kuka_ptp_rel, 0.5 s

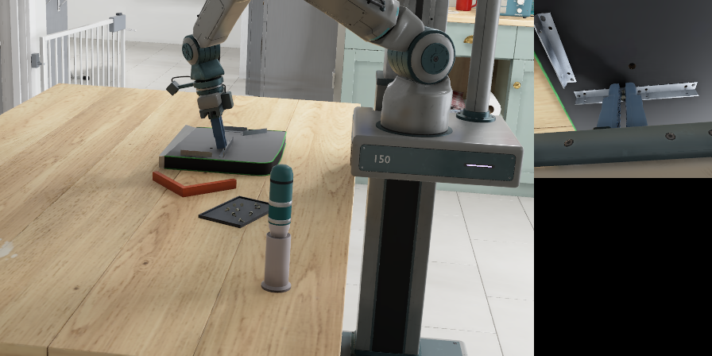R joints 64 55 -49 107 45 55 133, -25 -432 49, 0 23 -97, -100 1 0, 6. Torso joints 505. Base. Camera 1964 -151 581, -95 -8 -29, -10 99 4

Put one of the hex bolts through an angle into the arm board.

PTP_REL {A1 0.12, A2 0.25, A3 0.19, A4 -0.05, A5 0.22, A6 -0.19, A7 -0.10}
GRIP(0.2)
